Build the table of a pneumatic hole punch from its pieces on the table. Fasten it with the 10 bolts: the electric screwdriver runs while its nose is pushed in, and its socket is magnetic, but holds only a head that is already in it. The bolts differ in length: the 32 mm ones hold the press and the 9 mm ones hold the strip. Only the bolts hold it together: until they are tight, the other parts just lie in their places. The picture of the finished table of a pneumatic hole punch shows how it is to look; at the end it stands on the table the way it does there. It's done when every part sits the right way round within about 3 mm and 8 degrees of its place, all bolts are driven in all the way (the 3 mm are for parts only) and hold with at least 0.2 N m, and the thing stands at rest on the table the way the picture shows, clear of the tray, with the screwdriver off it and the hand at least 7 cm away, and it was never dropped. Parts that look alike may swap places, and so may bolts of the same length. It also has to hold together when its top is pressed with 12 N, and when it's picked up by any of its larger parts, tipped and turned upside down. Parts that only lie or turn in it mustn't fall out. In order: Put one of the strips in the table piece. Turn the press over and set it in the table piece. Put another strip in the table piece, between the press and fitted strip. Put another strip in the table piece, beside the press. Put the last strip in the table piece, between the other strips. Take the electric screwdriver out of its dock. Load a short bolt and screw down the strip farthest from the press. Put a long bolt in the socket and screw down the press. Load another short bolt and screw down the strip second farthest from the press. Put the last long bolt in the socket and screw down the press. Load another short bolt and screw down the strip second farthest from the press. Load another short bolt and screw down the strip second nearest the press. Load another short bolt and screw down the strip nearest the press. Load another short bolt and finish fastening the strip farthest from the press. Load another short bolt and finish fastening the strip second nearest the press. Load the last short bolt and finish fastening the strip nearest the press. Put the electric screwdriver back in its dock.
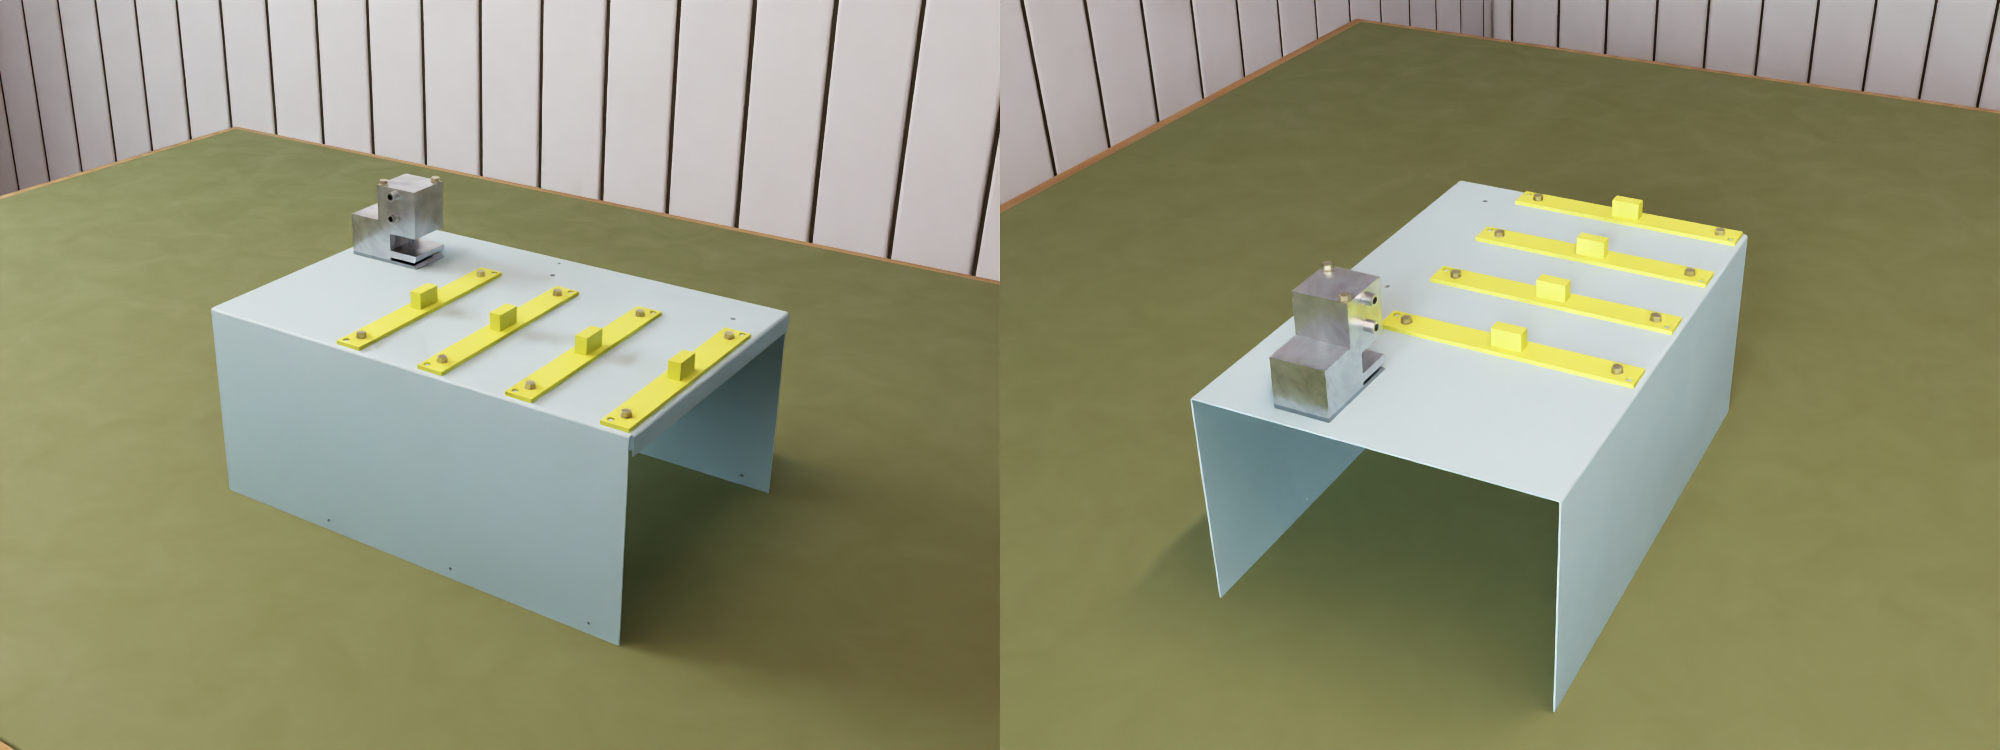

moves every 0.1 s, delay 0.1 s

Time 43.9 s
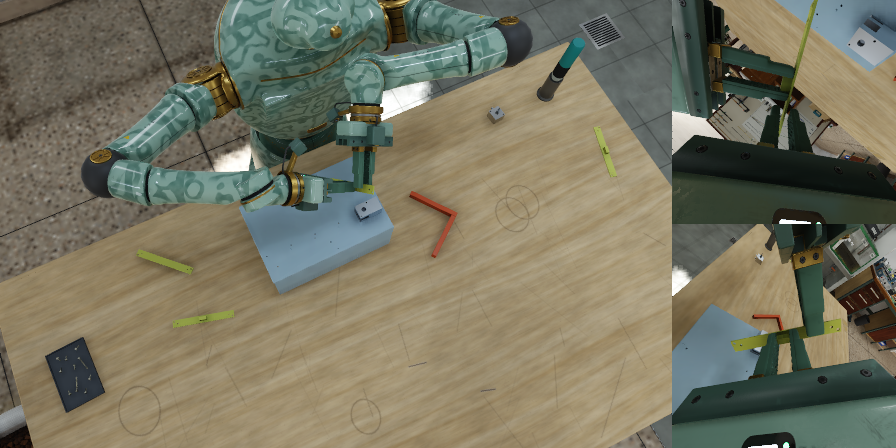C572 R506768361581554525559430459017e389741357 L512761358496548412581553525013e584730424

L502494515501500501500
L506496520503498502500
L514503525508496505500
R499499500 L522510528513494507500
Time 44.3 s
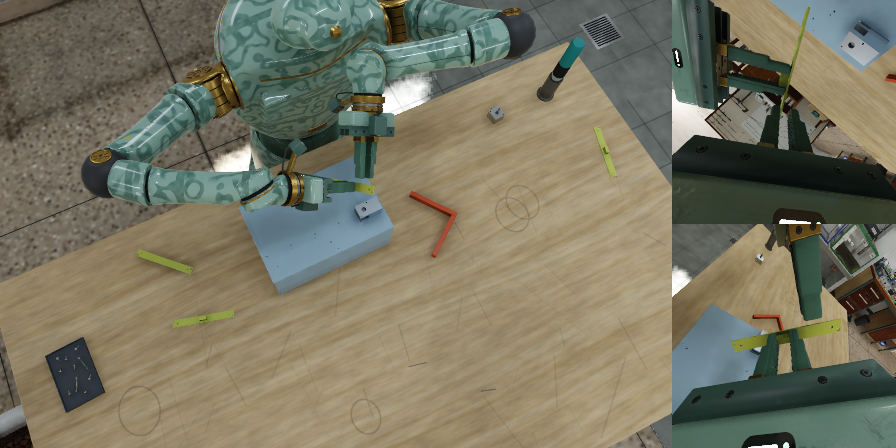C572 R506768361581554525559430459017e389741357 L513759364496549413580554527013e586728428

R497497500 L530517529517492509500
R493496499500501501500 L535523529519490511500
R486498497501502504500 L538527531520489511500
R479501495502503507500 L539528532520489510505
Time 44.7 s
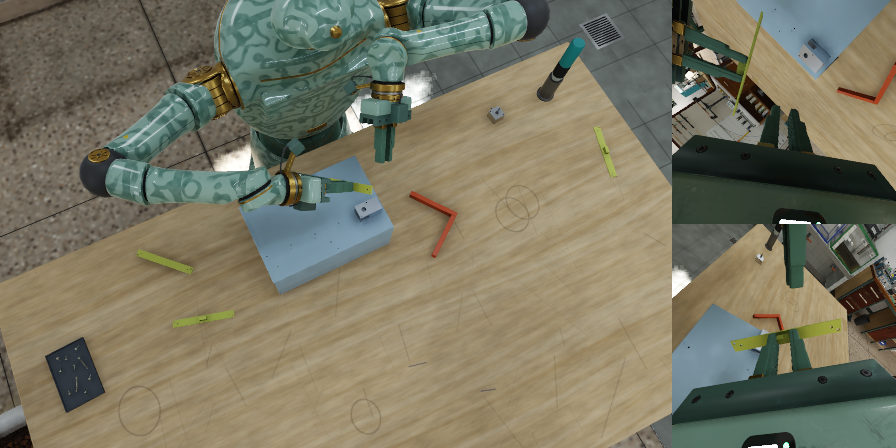C572 R504767361580554525559431459017e388741358 L525766376498567426568555548013e595730440

R472506494504506513500 L538528533520488508500
R467512493505508518500 L537528533519488507500
R464517492505510522500 L536527533518489506500
R464521492505512525500e496488510 L536526532517489505500e513517535
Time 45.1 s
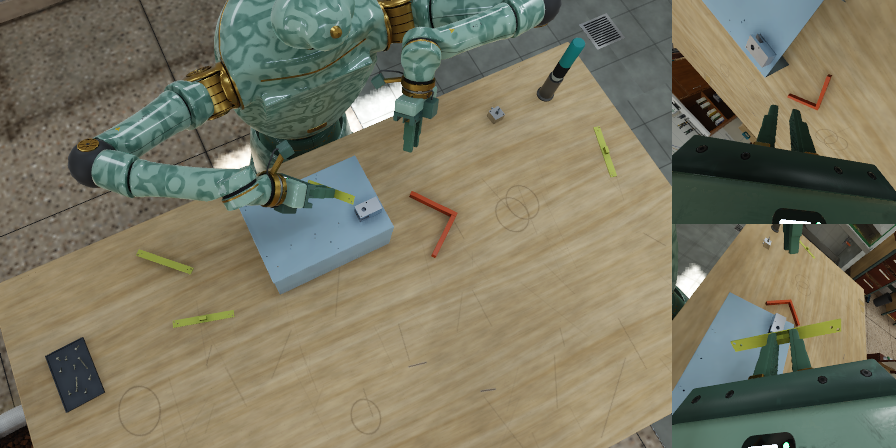C572 R493770358572566522566444450017e382739363 L541778390498585447551547572018e605738455

R465523490504514526500 L536525532516489504500
R465523490502515525500 L535524532514489503505
R462522491501516524500 L536526532513490502500
R461521492500516524500e501486508 L536526531513490502500
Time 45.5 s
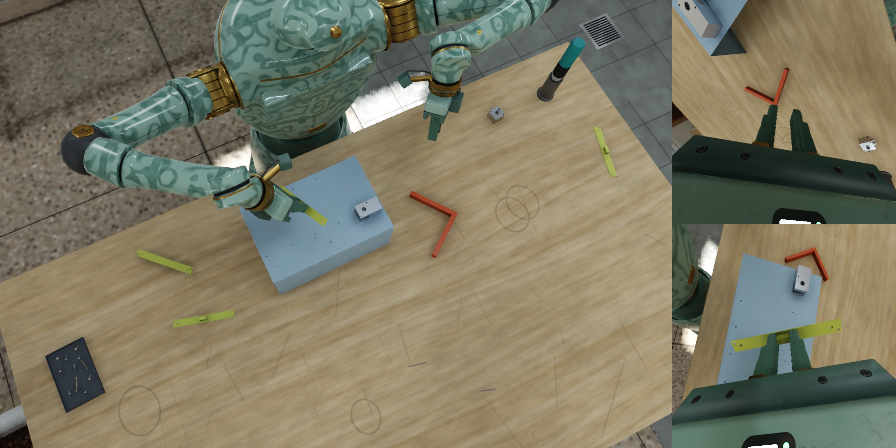C572 R477779354548586514570472434017e381734367 L557789404499594466535532588023e611747470

R461522491499517524500 L537525532512491501500
R464523490498517523500 L537523532511492500503
R468523491497515521500 L536523531510493500500
R473523492497513518500 L536523530509493500500
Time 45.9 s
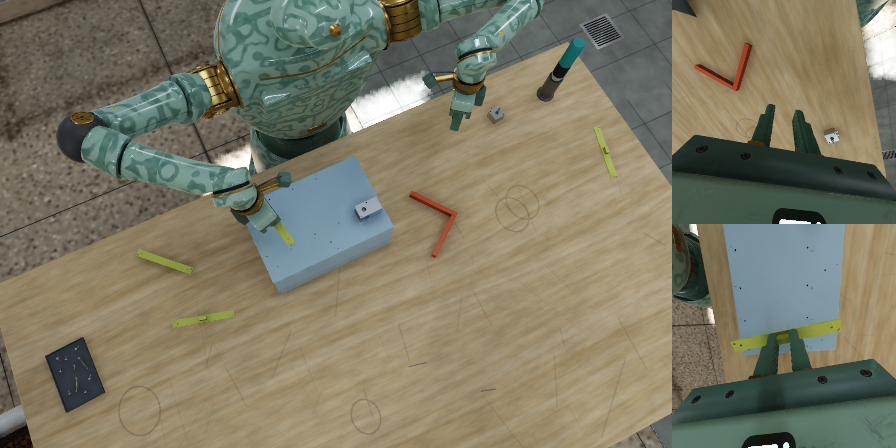C572 R459790350516599505555495416017e383726371 L574801419499599484521516596026e611762490

R480521495498510512500e508495498 L537524531508494500500
R487518498498506508500 L537524531507495499500
R494512499 L536525530507495499500
R499507500 L534525528506496499500
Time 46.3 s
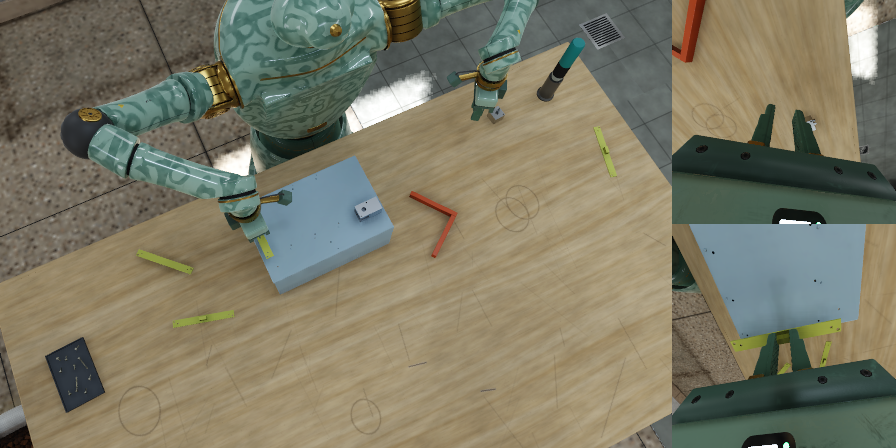C572 R452798348501600501544500410017e385725370 L588810430499600493514507599026e608770502

L528524524504497499500e487517523
L521520519503498499500
L512513511
L505506505
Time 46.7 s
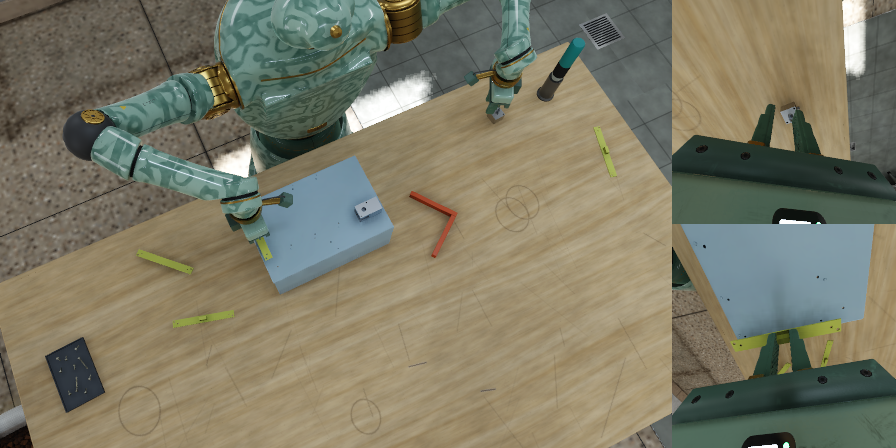C572 R452800348500600500544500410017e386726370 L600820440499600500509500600026e602777512

L501503501
L500501500
hold
hold
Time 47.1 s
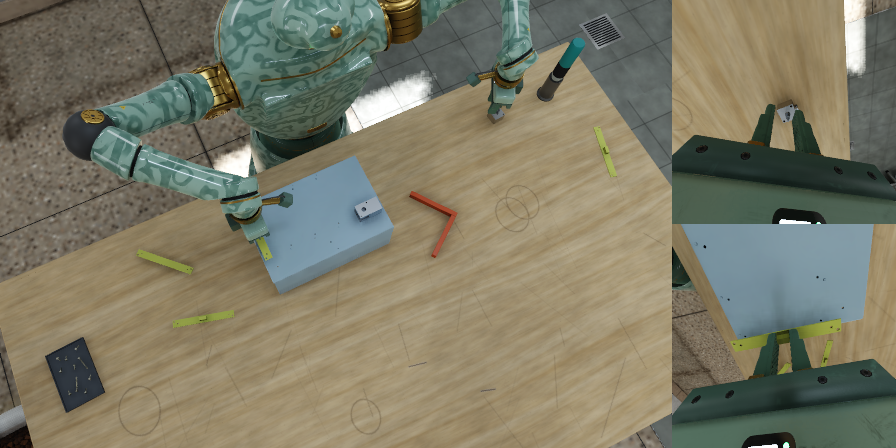C572 R452800348500600500544500410017e386726370 L601822441500600500509500600026e602777513

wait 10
R499501501
R499503501
R498506502
R497510503e500500499
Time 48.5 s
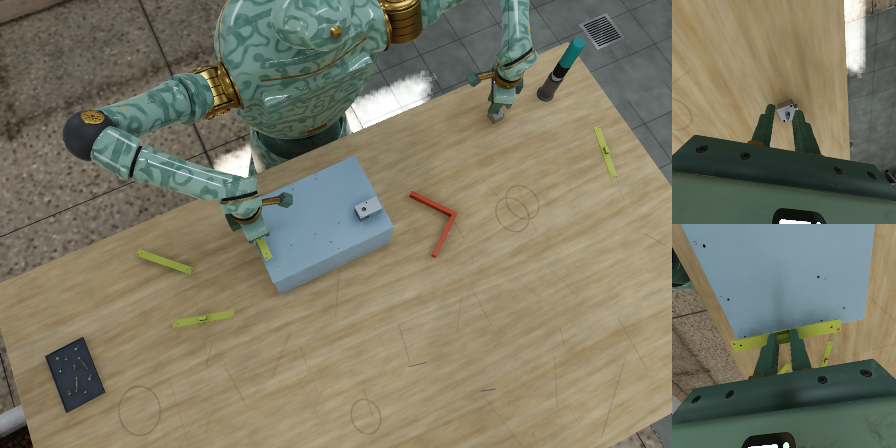C572 R452801348500600500544500410017e386726369 L601822441500600500509500600026e602777513

R497511503
R498511503e503497499
R499509502 Le500504500
R499506501
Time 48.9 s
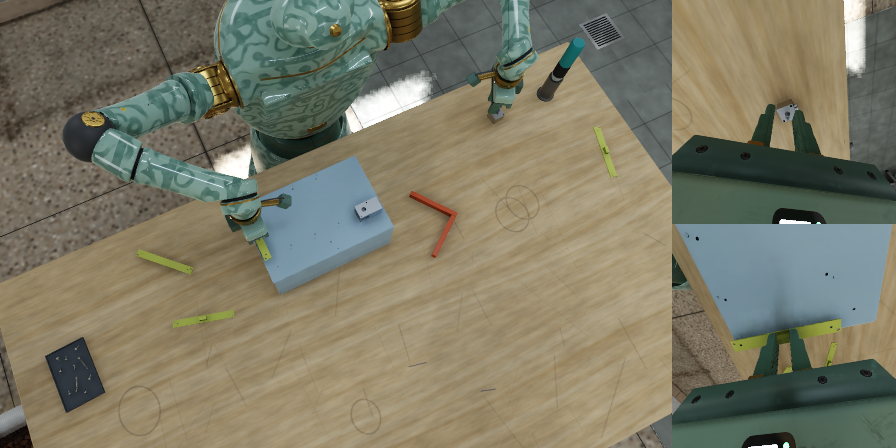C572 R451805349500600500544501410017e386726369 L601822441500600500509500600026e602776513

R500504500
hold
hold
R500502499
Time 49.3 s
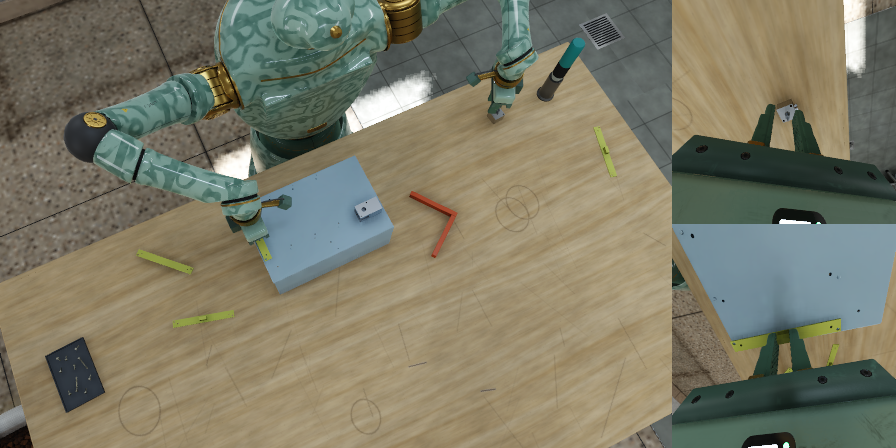C572 R451807349500600500544500410017e386726369 L601822441500600500509500600026e602777512

hold
R500501500
R500501502
hold
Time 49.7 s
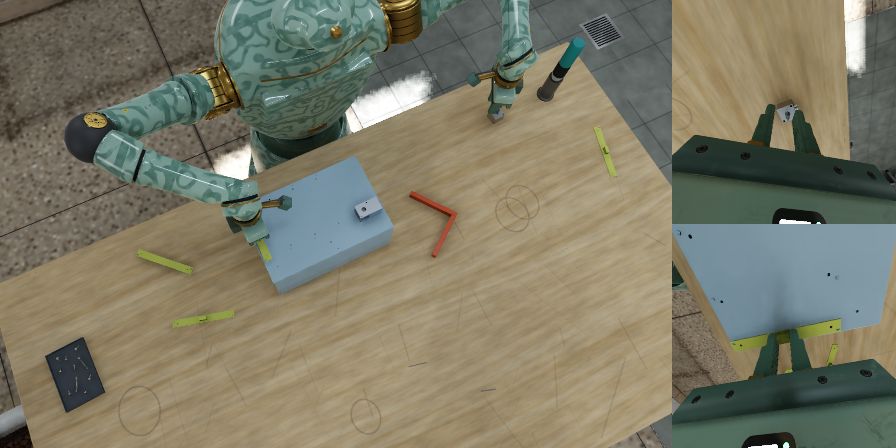C572 R451807349500600500544500410017e386726369 L601822441500600500509500600026e602777512

R499501502
R498500502
hold
R499500501
hold
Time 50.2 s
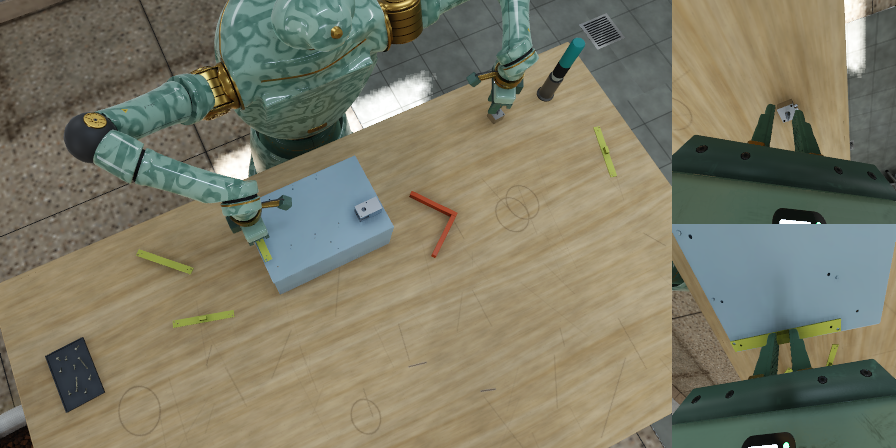C572 R451807349500600500544500410017e386726369 L601822441500600500509500600026e602777512

R500501501
hold
hold
R499501502
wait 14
R499500501
R499499501
R499500501
hold
R500501501
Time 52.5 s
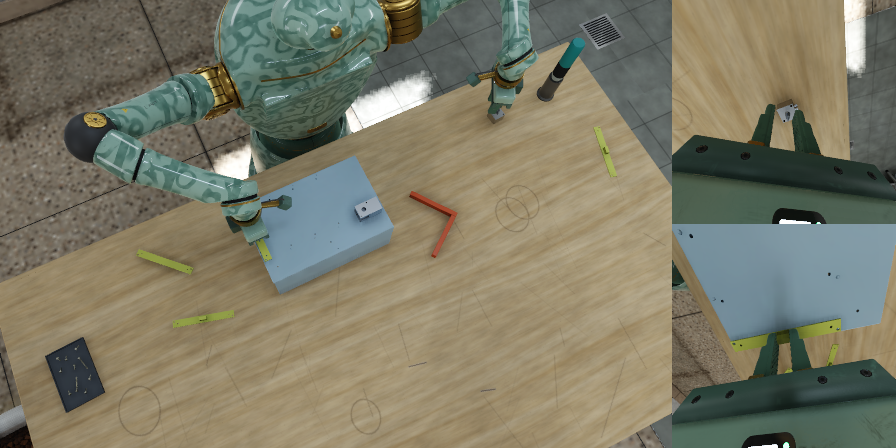C572 R451807349500600500544500410017e386726369 L601822441500600500509500600026e602777512

R500502501
R499502501
R498502500
hold
R498501499
R500501499
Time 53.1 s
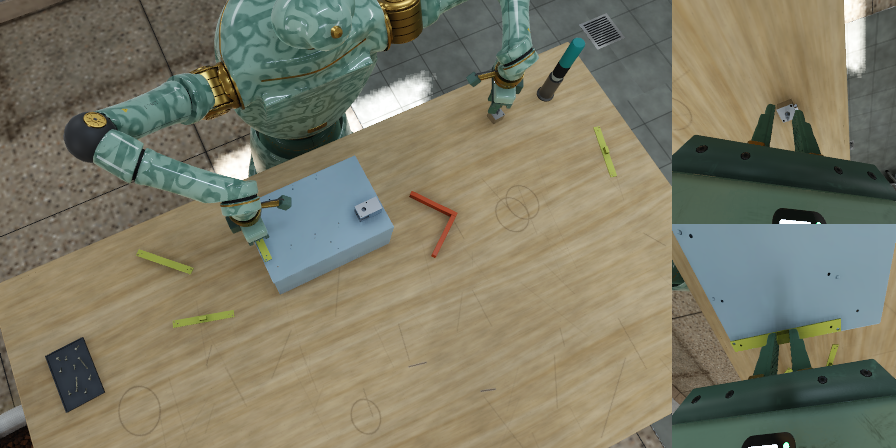C572 R451807349500600500544500410017e386726369 L601822441500600500509500600026e602777513

hold
R501502500
hold
R500501501
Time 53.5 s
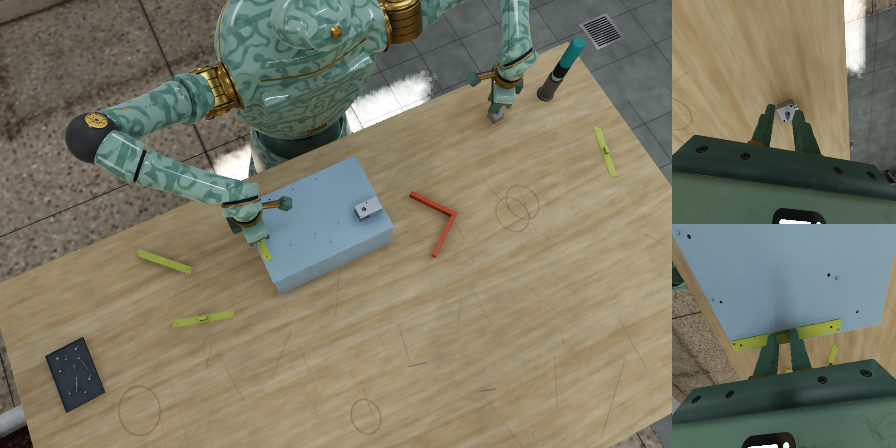C572 R451807348500600500544501410017e387726368 L601822441500600500509500600026e602777512

R500501502
R500501501
hold
R500502501
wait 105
L503501501500501500500
L506502503500503500521
L510504506500506500500
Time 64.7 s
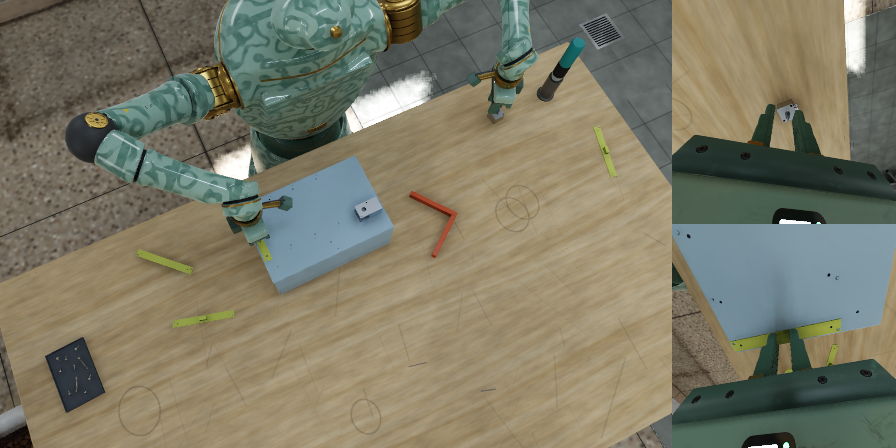C572 R451807348500600500544500410017e387726368 L601822441500600500510500600026e602778513

L514507507500508500507
L515509507501508500500
L513509506501508500500
L507507504
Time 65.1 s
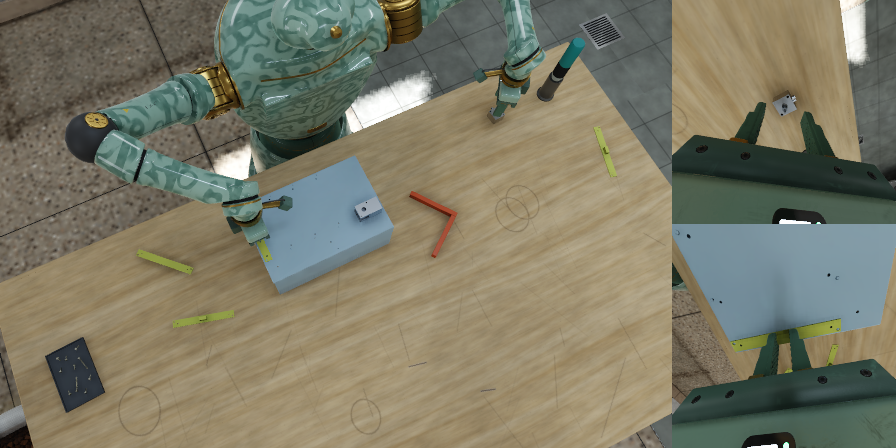C572 R451807348500600500544500410017e387726369 L607825444500600501521499598050e600779515

L502505501
L500503500500500499500
hold
hold
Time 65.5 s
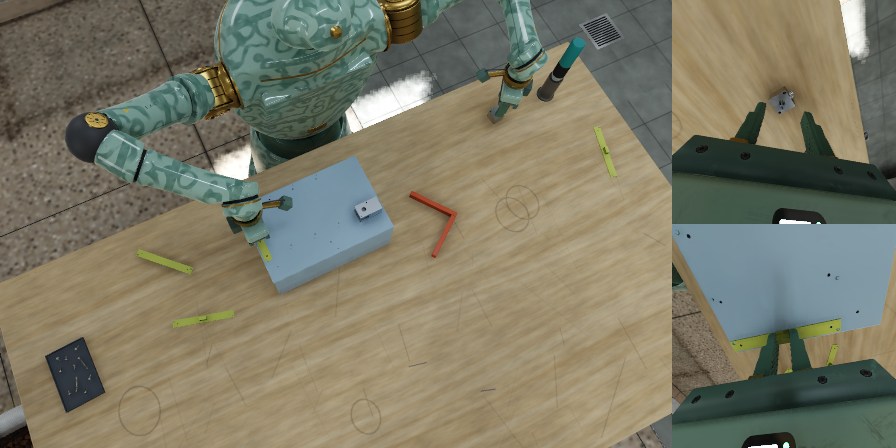C572 R451807348500600500544500410017e387726369 L609827445500600501524499597050e600780515

L500499500
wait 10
L500500500500500500491
L500502500
L500504499499500500485
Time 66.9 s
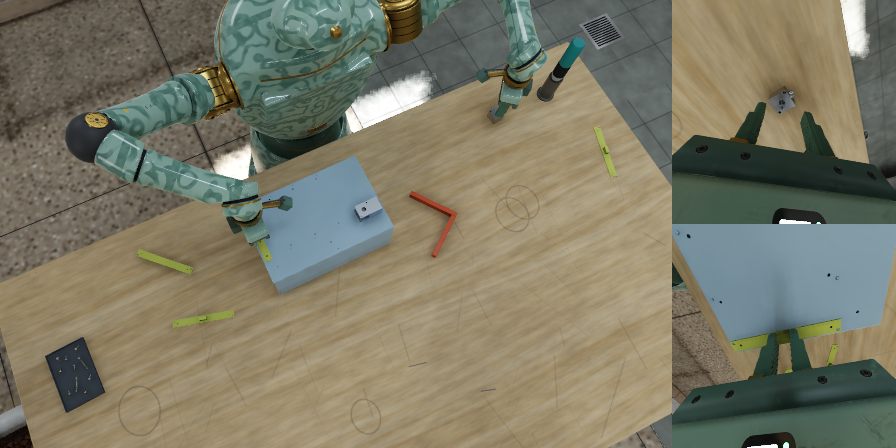C572 R451807348500600500544500410017e387726369 L609827445500600501524499597041e600780515

L500507499
L500509499499500500500e498506501
L500509500
L500508500
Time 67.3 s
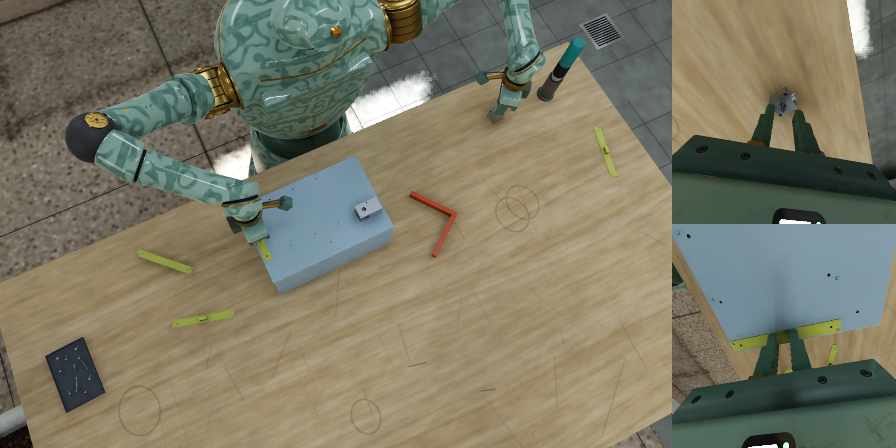C572 R451807348500600500544500410017e387726368 L609830444500600500524500597026e599781516

L499507501
L499505500
L499504500
hold
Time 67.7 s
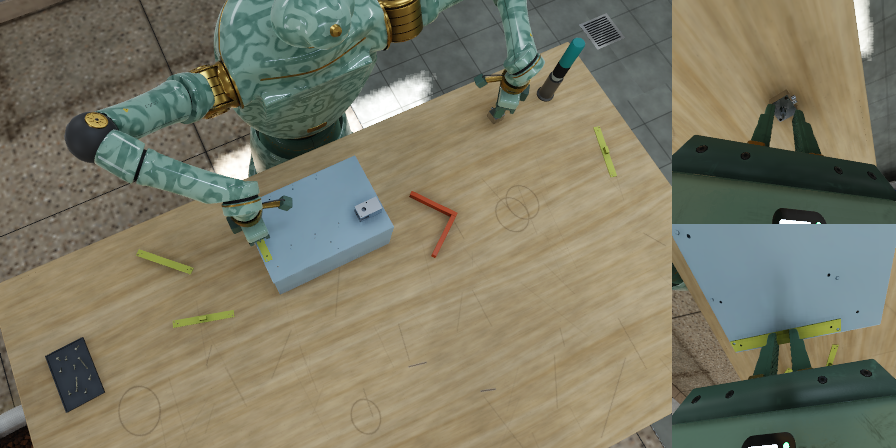C572 R451807348500600500544500410017e387725368 L609834444500600500524500597026e599782516

hold
L500500500500500500474
hold
hold
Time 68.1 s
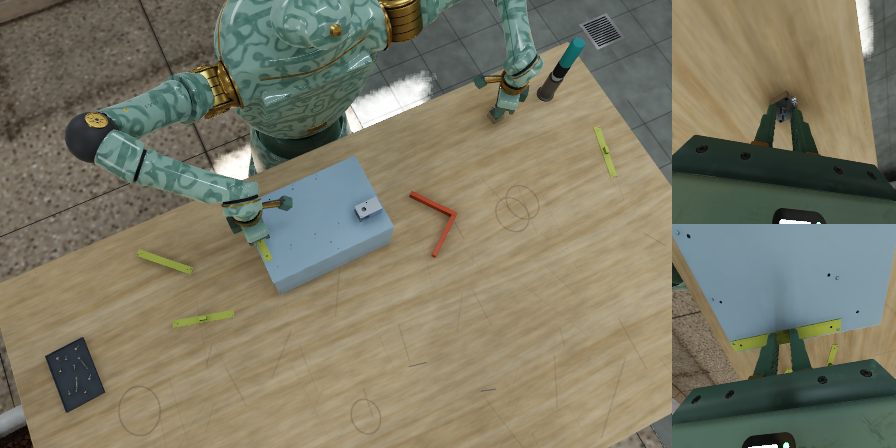C572 R451807348500600500544500410017e387725368 L609834444500600500524500597007e599782516

hold
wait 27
R500502501500500500515
R500502501500500500505 L500497500
R500501500500500500507 L500493500
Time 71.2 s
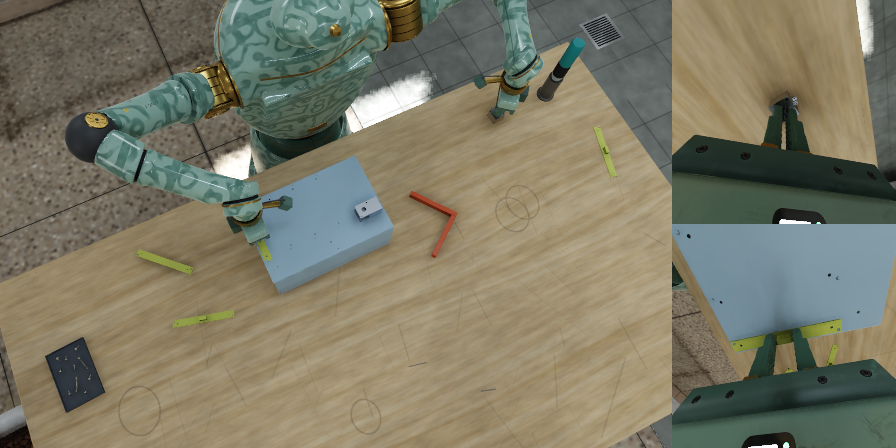C572 R451807349500600500544500410032e387725368 L609834444500600500524500597007e599782516

R499501499 L496488496499501501500
R499500499 L490484492499502503500
R499497499 L482480486499504507500
R499493499 L475477481499506511500
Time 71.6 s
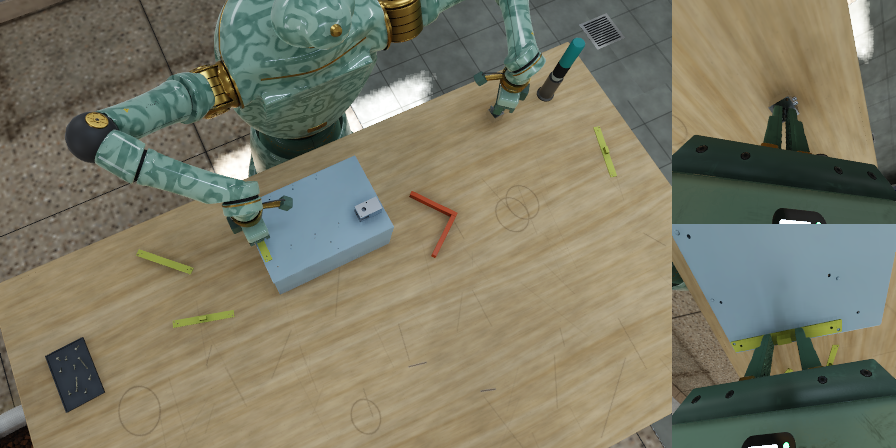C572 R451807348500600500544501410032e387726368 L606828442497600499526502597007e600780515

R501489500500498498500 L469477476499508514500
R503486501500496495500 L464478472498509516500
R506486502499492491500 L462478470497510517500
R508488502498488487500 L463478471496510517500
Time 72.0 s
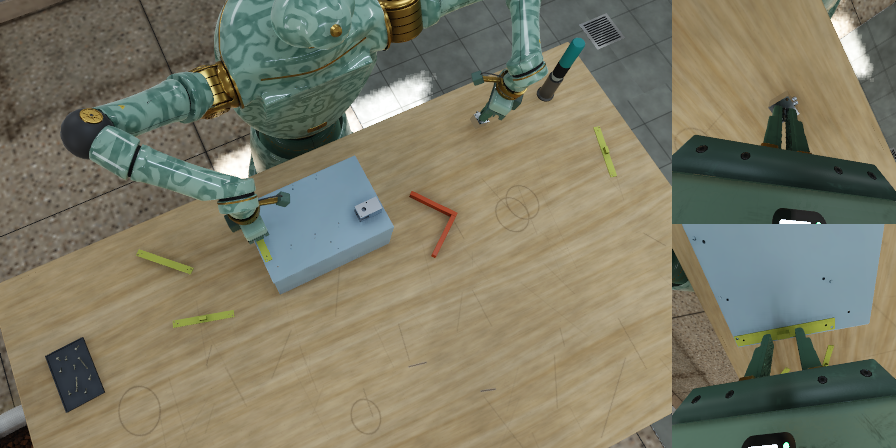C572 R452802348505600500548498412032e385725370 L592819431476597499536510593007e606773505

R510490503497485484500e471531503 L463478470495509517500
R511491504497483482500 L463478469495509517500
R511492505496482481500 L463478470494509517500e507481470
R511492505495482481500e476539506 L464479471494508516500
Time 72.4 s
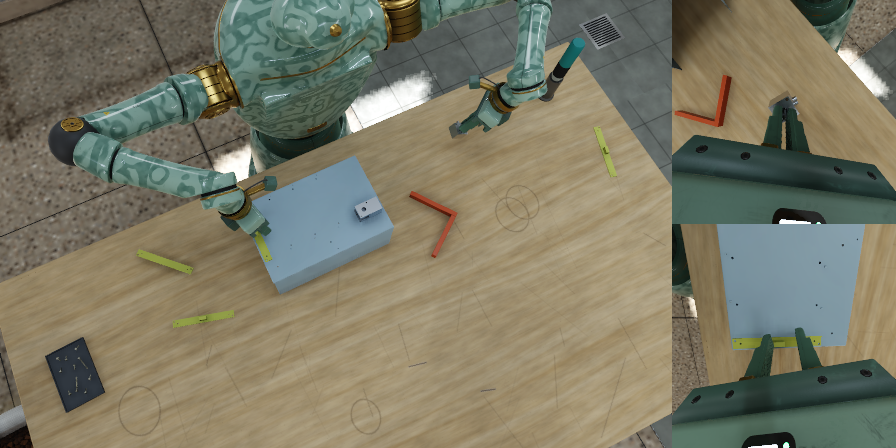C572 R457798350529596500565480426032e373737372 L576810418453588498545526585007e611766492

R509493504495486484500 L471482477495505513500e503487477
R507496502497491489500e489524504 L479488483496504510500
R505495502497493492500 L484489487496503508500e501493488
R505496503497493492500e493518503 L484490488497503507500e501498488
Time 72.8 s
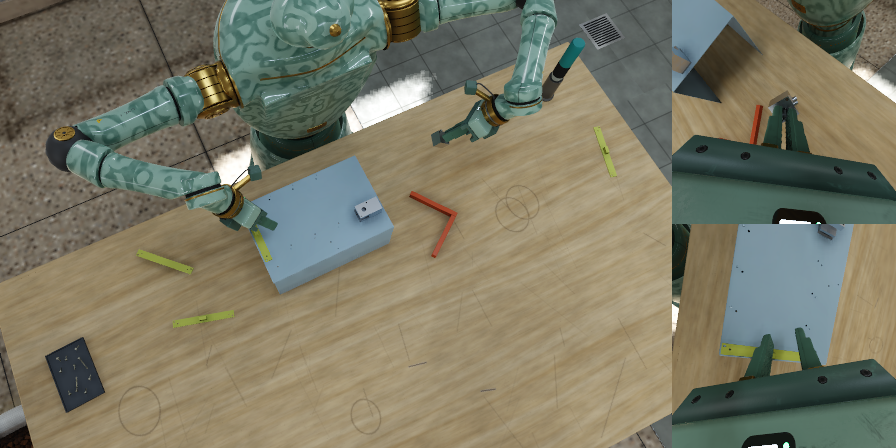C572 R461796351549587501571460442032e365751375 L564803408437577497546541579007e613761481

R505494502496493491505 L483488487496503507500e502510485
R505496502496493491500 L482490486496503507500e504528483
R507494501495493490500 L483488485496503508500e502532481
R506494502495493490497 L482488485496503509500e500530479
